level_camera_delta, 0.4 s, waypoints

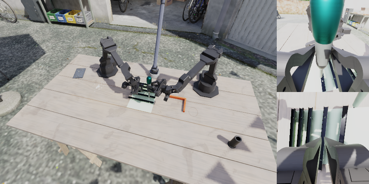R 2 845 794, 43 89 15, -14 23 -96, 5. L 52 721 728, -84 28 45, 48 1 88, 29. Camera 1683, -2 73 68, 100 3 0

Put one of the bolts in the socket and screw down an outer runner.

R465522477489510544500 L508522507502503502490
